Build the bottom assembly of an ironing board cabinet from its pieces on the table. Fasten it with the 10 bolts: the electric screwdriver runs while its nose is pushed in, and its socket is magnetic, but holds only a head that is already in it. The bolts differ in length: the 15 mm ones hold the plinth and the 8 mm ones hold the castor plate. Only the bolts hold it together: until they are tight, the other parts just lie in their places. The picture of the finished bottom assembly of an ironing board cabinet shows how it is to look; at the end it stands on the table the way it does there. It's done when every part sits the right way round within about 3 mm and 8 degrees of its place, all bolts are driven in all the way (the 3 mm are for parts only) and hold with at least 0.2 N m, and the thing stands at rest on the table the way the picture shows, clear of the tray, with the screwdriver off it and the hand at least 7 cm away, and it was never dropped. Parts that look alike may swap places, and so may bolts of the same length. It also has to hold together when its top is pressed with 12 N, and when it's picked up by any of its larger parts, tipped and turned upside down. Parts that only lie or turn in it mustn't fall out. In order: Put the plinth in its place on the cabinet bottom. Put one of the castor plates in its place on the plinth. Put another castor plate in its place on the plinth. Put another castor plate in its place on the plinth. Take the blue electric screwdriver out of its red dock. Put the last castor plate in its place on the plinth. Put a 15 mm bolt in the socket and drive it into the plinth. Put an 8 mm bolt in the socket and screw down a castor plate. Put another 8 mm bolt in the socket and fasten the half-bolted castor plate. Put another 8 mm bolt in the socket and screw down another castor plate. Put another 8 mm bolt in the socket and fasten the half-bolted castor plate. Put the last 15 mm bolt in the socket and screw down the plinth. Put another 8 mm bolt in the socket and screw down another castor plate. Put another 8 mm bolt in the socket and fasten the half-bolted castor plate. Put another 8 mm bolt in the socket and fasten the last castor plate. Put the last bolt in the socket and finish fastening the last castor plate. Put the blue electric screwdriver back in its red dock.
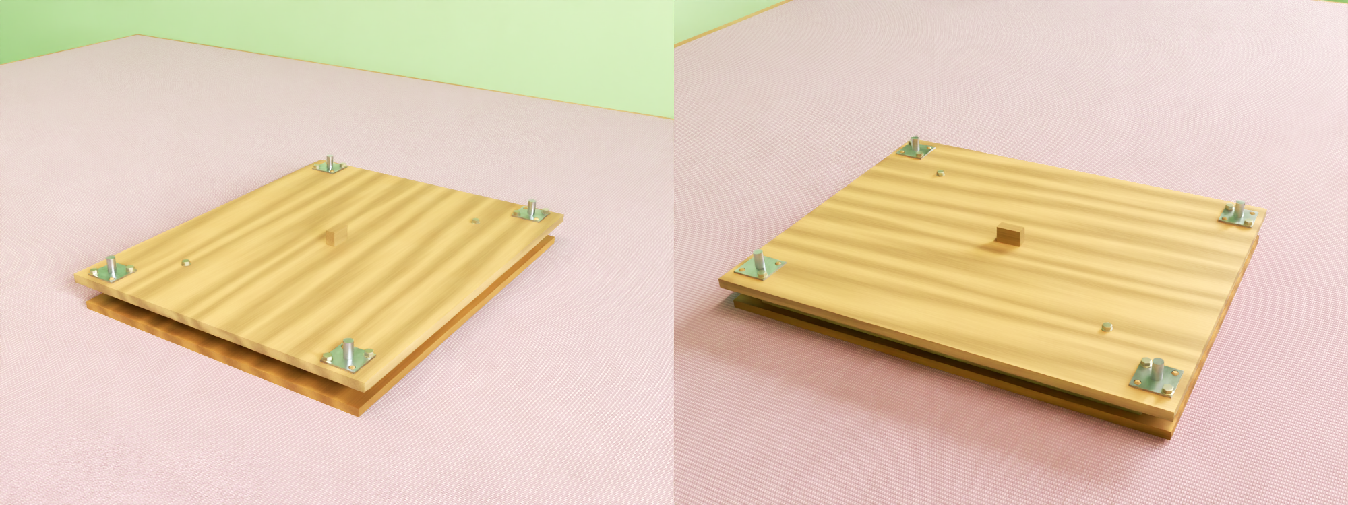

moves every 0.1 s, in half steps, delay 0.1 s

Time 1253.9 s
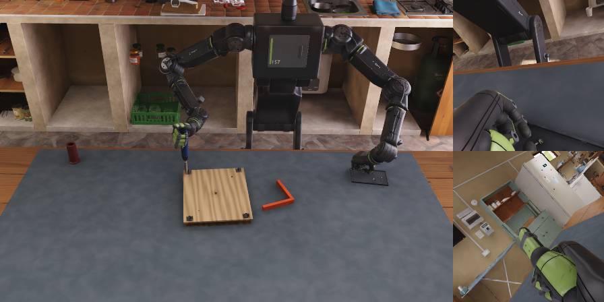C534 R469741616532506405407483467000t565595580i522544569m505543571r489540573l471544571e445717730 L650793642514598515559504420000t518464606i518442608m506456575r490460566l478461560e677715673

hold
hold
hold
hold
hold
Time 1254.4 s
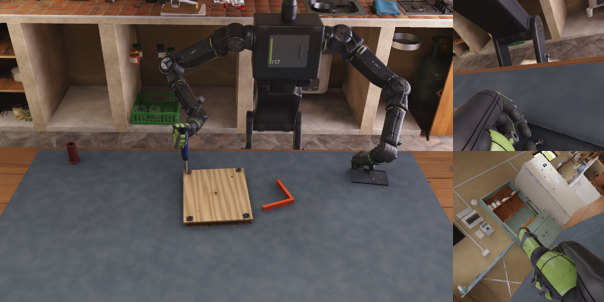C534 R469741616532506406407483467000t565595580i522544569m505543571r489540573l471544571e445717730 L650793642514598516560504420000t518464606i518442608m506456575r490460566l478461560e677715673

R499508505
hold
hold
R499508503
hold
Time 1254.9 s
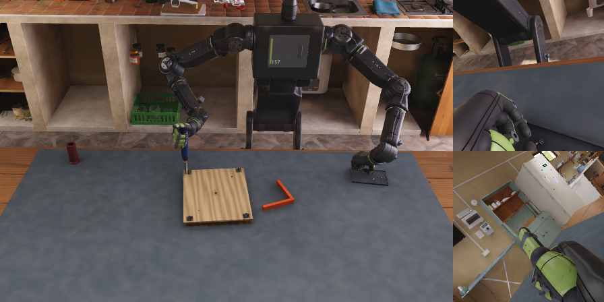C534 R469741617532506406407483467000t565595580i522544568m505542571r489540572l471544571e445717730 L650793642514598516560504420000t518464606i518442608m506456575r490460566l478461560e677715673

Ri500500496
hold
hold
hold
hold
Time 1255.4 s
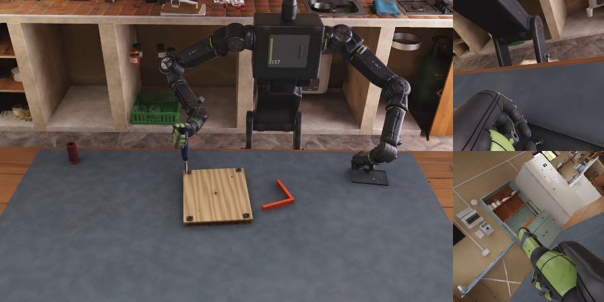C534 R469741616532506406407483467000t565595580i522544568m505542571r489540573l471544571e445717730 L650793642514598516560504420000t518464606i518442608m506456575r490460566l478461560e677715673

R499506503
R499504503
R499500503
R498496504
R500490504
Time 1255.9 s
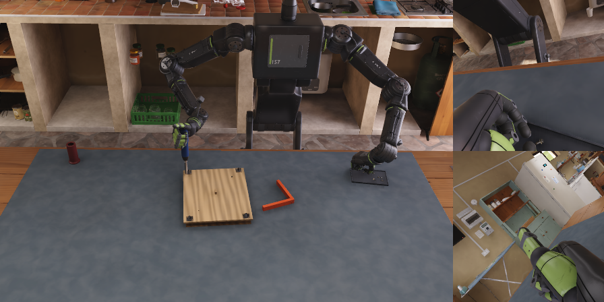C534 R469741616532506406407483467000t565595580i522544568m505542571r489540573l471544571e445716730 L650793642514598516560504420000t518464606i518442608m506456575r490460566l478461560e677715673

R500486504
R499476503
R501466502
R504470502
R502476503
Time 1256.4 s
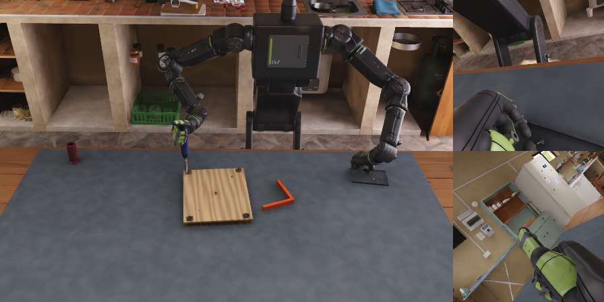C534 R469736617532505405407484468000t565595580i522544568m505542571r489540573l471544571e443713730 L649793642514598516560504420000t518464606i518442608m506456575r490460566l478461560e677715673

hold
hold
hold
R501496502
hold
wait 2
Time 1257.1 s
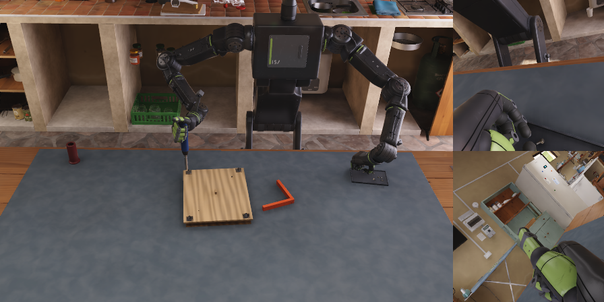C534 R469734617532505405407484468000t565595580i522544568m505542571r489540573l471544571e443712730 L649793642514598516560504420000t518464606i518442608m506456575r490460566l478461560e677715673

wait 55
L502500503500502500500
L503504505
L505510509500504500500
L505512509500504500500
L503510505
L502508503
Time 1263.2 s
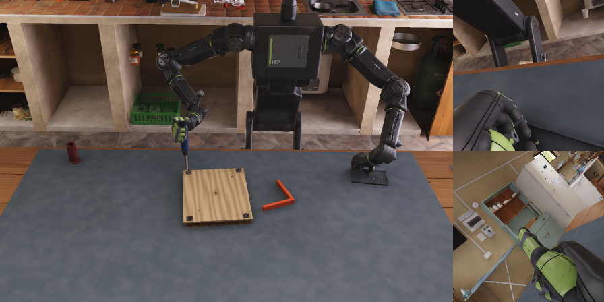C534 R469734617532505405407484468000t565595580i522544568m505542571r489540573l471544571e443712730 L650796643515598515557504418000t518464606i518442608m506456575r490460566l478461560e677716674

L501508502
L501508502
L501504502
L501502502
hold
Lt500500501
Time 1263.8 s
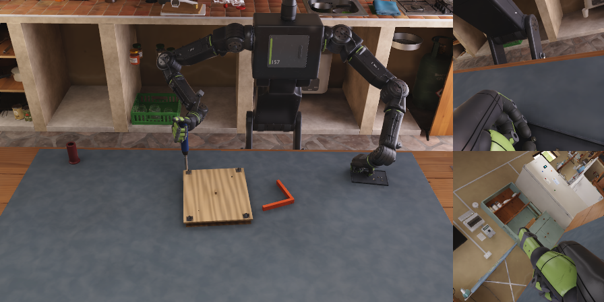C534 R469734617532505405407484468000t565595580i522544568m505542571r489540573l471544571e443712730 L650798643515598515558504418000t518463606i518442608m506456575r490460566l478461560e676717673

R501496502
hold
hold
Lt499501501
hold
hold
hold
hold
hold
hold
Lt499502502
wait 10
Lt499502502
hold
Lt499500501i500502500
Lt500496500i501505500
hold
Li501505500
Lt500501500i500501500m500500499
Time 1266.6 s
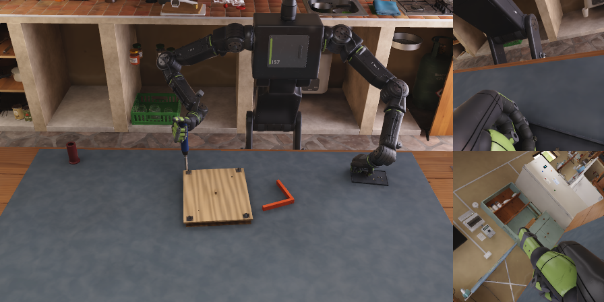C534 R469734617532505405407484468000t565595580i522544568m505542571r489540573l471544571e443712730 L650798643515598515558504418000t518460606i519447608m506456575r490460566l478461560e676717673

Lr500500499l500500499
Lt500500499i500501499m500500498
Lr500500498l501500498
Lt500499500
hold
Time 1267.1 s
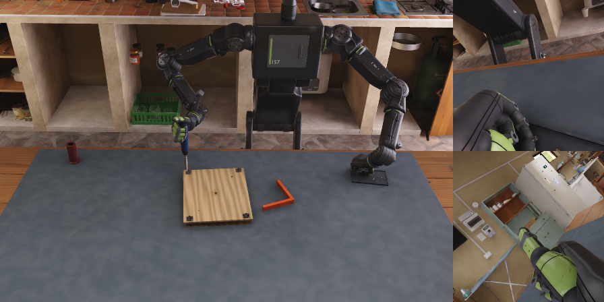C534 R469734617532505405407484468000t565595580i522544568m505542571r489540573l471544571e443712730 L650798643515598515557504418000t518461605i519447608m506456573r490460564l479461558e676717673

hold
hold
Lm500500499
hold
hold
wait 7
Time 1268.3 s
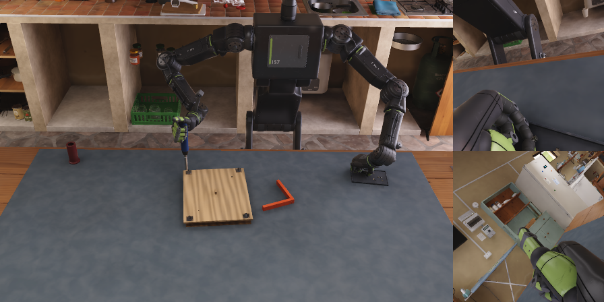C534 R469734617532505405407484468000t565595580i522544568m505542571r489540573l471544571e443712730 L650798643515598515557504418000t518461605i519447608m506456572r490460564l479461558e676717673

hold
hold
hold
hold
hold
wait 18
